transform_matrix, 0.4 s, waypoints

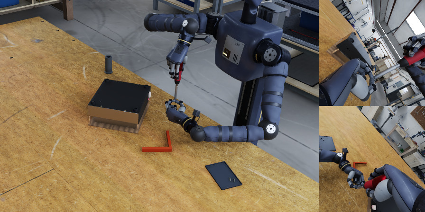R 466 25 276, -7 -5 -100, 92 39 -8, 22, tips 15 30 123, 24 67 125, 6 67 125, -10 43 56, -22 42 51. L 468 19 137, -56 -81 17, -82 57 0, 0, tips 18 -40 107, 19 -51 108, 6 -45 63, -10 -43 56, -22 -42 51. Base. Camera 1475 1273 1152, -49 -67 -55, -83 56 6
right matrix: -0.394 0.917 -0.070 0.466 0.919 0.391 -0.048 0.025 -0.017 -0.083 -0.996 0.276; gripper: 0.022; thumb: 0.015 0.030 0.123; index: 0.024 0.067 0.125; middle: 0.006 0.067 0.125; ring: -0.010 0.043 0.056; little: -0.022 0.042 0.051
left matrix: 0.102 -0.822 -0.560 0.468 0.141 0.569 -0.810 0.019 0.985 0.003 0.174 0.137; gripper: 0.000; thumb: 0.018 -0.040 0.107; index: 0.019 -0.051 0.108; middle: 0.006 -0.045 0.063; ring: -0.010 -0.043 0.056; little: -0.022 -0.042 0.051
base: 0.000 0.000 0.000

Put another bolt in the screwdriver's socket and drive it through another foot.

right matrix: -0.649 0.759 -0.059 0.466 0.761 0.646 -0.061 0.024 -0.008 -0.084 -0.996 0.275; gripper: 0.007; thumb: 0.016 0.050 0.116; index: 0.022 0.059 0.122; middle: 0.006 0.060 0.122; ring: -0.010 0.042 0.056; little: -0.021 0.041 0.051
left matrix: 0.101 -0.822 -0.560 0.467 0.141 0.569 -0.810 0.019 0.985 0.003 0.174 0.137; thumb: 0.021 -0.059 0.093; index: 0.023 -0.032 0.093; ring: -0.010 -0.042 0.056
